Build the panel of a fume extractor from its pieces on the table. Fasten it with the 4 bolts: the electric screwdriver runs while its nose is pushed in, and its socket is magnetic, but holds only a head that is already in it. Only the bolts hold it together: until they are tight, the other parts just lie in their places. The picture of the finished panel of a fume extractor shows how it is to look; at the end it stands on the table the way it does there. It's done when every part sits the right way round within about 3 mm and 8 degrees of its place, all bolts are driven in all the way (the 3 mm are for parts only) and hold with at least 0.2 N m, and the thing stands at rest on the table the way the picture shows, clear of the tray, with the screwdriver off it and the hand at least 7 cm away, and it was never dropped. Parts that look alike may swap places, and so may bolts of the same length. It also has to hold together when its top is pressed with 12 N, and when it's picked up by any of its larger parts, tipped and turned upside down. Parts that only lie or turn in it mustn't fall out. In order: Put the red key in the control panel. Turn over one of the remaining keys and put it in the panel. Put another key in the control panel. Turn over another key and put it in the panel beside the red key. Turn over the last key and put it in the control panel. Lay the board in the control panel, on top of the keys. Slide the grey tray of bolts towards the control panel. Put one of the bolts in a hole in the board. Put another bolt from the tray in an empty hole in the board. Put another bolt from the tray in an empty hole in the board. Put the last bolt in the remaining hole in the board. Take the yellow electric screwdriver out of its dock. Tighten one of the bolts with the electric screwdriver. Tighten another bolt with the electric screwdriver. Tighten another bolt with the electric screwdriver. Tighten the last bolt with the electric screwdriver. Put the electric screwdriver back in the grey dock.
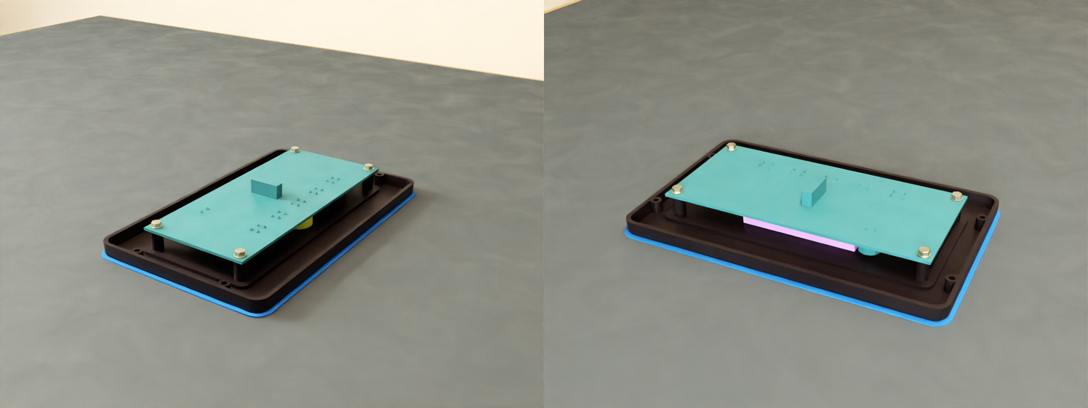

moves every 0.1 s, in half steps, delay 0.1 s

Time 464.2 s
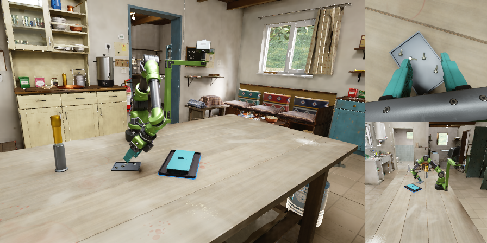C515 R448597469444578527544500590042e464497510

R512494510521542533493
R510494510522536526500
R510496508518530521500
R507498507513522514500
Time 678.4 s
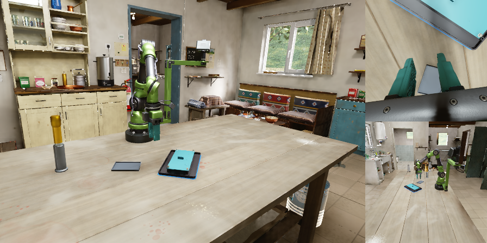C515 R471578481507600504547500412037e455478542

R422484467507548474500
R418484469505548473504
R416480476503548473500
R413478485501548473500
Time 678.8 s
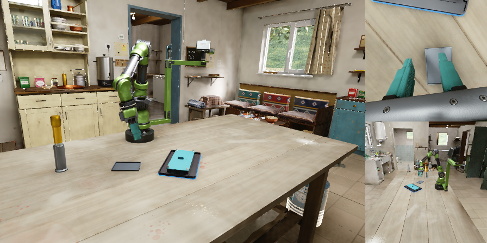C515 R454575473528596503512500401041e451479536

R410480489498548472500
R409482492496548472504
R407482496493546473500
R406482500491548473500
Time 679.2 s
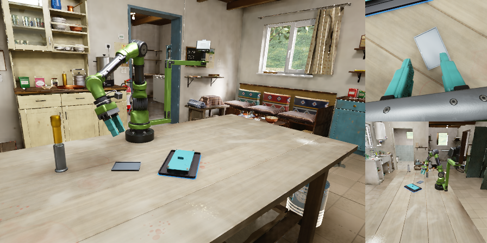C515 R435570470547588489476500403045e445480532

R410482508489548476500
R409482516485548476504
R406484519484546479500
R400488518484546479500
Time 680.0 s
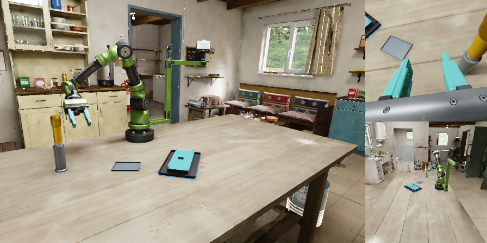C515 R394564476547561436419500441049e428483527

R424508497482532493500e471540445
R444510487487526494500e480536453
R470512473491518496500e495532456
R491514463494510499500
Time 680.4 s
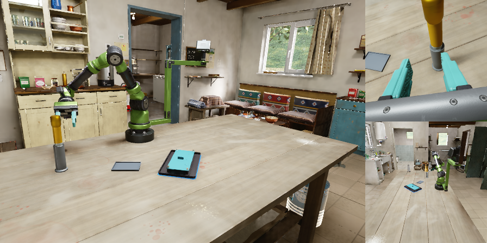C515 R378565475533549420408500462049e421491516

R504516460498504500500
R511514461
R509508472
R505502485
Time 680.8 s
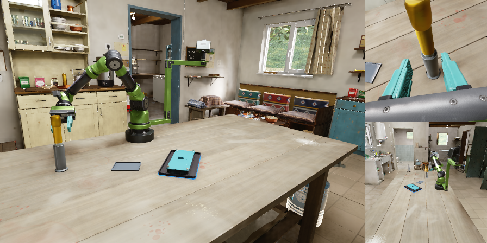C515 R377568467530547417406500466049e423496510

hold
R500500498
hold
hold
hold
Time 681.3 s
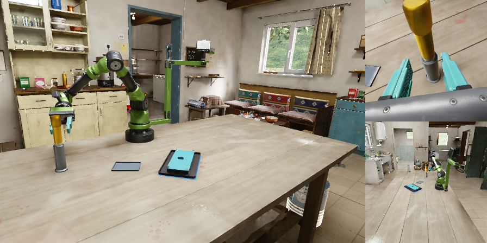C515 R378569465530547417406500466049e423496509

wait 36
R502502498
R503504493
R505506485
R510508469
R514510456
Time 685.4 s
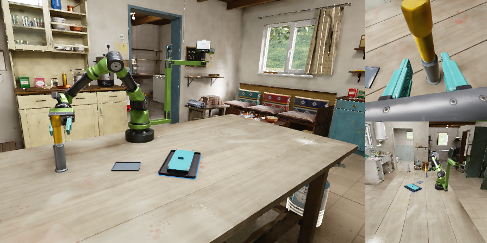C515 R378570463530547417406500466049e424497508

R512508457
R509506464e516516480
R506502476
R504500487
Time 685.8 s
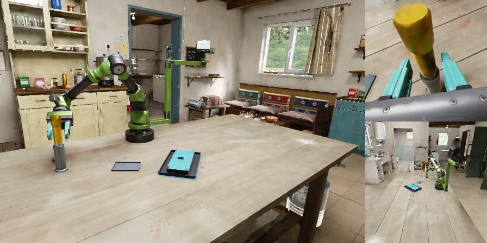C515 R381571454530547417406500466049e427500504

hold
hold
R500500500500500500460
R500500500500500500460
R500500500500500500460
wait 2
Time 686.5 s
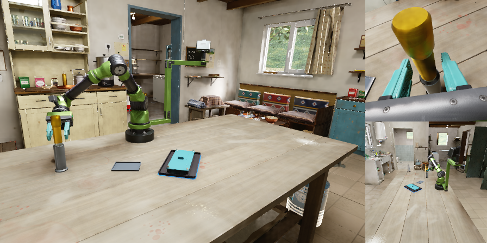C515 R381571453530547417406500466049e428500503

R500500500500500500462
hold
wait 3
R500496500
R500486500
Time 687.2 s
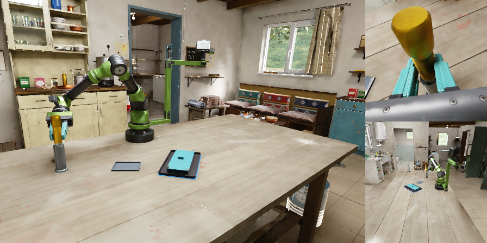C515 R381571453530547417406500466029e428501503

R500476502
R498468502
R498468502
R498478500498500500500
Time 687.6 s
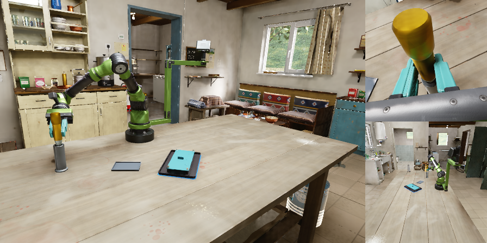C515 R381567453530548417406501466029e430498505

hold
hold
hold
hold
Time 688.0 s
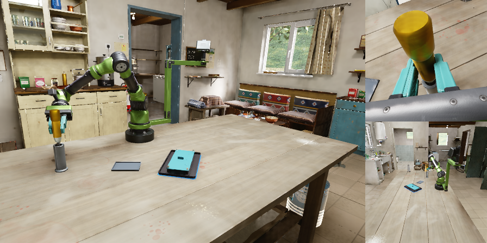C515 R381565453530547417406500466029e430497506

hold
hold
hold
hold
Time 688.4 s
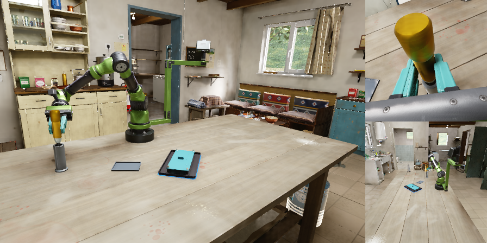C515 R381565453530547417406500466029e430497506

hold
hold
hold
hold
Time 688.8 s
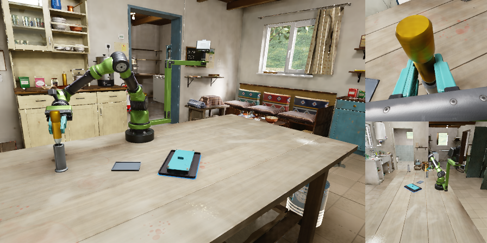C515 R381565453530547417406500466029e430497506

hold
hold
hold
hold
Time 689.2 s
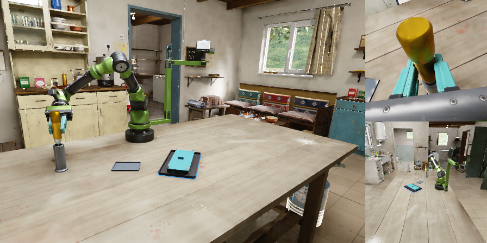C515 R381565453530547417406500466029e430497506

hold
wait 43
R500502500
R500506500
R500508500
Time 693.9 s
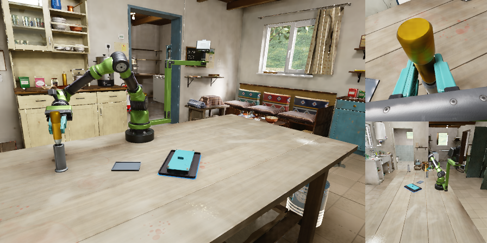C515 R381565453530547417406500466029e430497506

R500510500
R500510500
R500510500
R500508500
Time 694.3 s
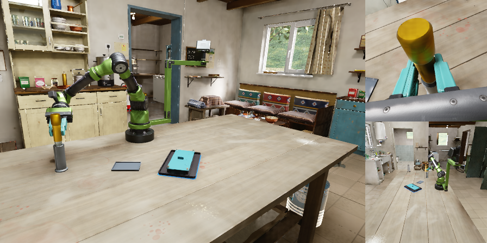C515 R381567453530547417406500466029e429498505

R500510500
R500510500
R500498500500500500500
hold
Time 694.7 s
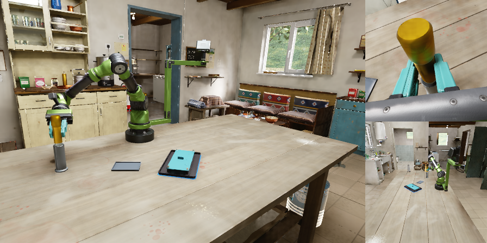C515 R381569453530546417406500466029e429499504

hold
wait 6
R500500500500500500515
R500500500500500500511
hold
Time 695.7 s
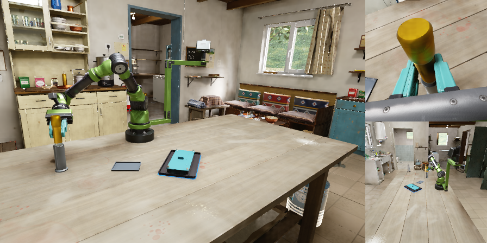C515 R381569453530547417406500466029e429499504

hold
hold
hold
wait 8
R500504500
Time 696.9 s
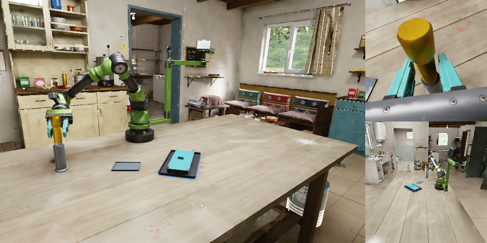C515 R381569453530547417406500466040e429499504

R498510500
R498512500
R500510498
R502508498
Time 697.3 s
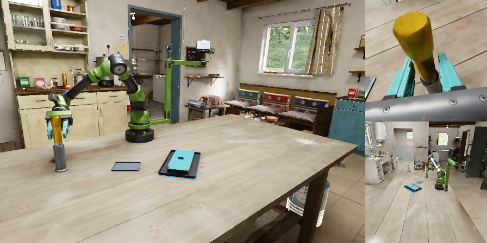C515 R381570453530547417406500466040e428500504

R500504500
hold
hold
R500500500500500500460
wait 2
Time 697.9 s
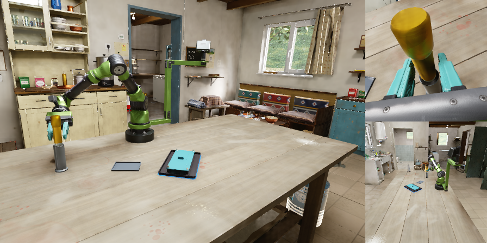C515 R381571453530547417406500466040e428500503

hold
hold
hold
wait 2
R498492500
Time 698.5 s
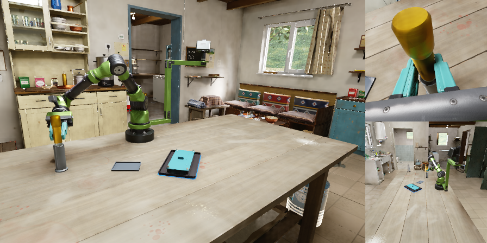C515 R381571453530547417406501466029e428500503

R498482500
R500472500
R502470500
R500474498
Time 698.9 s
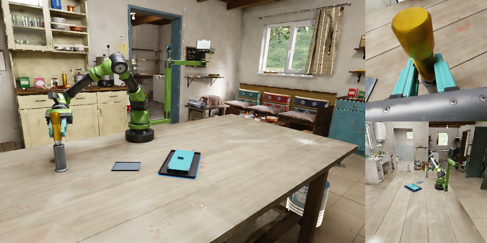C515 R381567453530547417406500466029e429499505

hold
hold
hold
hold
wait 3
